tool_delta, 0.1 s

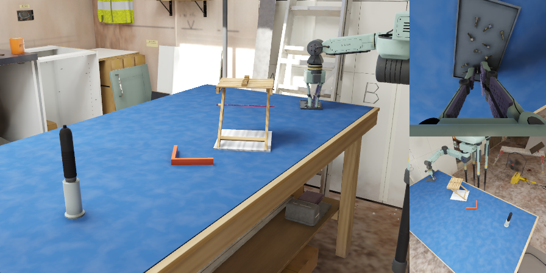R 481 504 1976, 0 100 -1, 100 0 3, 11. Base. Camera 529, 0 32 95, 100 1 0

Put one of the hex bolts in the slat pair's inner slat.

R500500504500500500500 B500500500
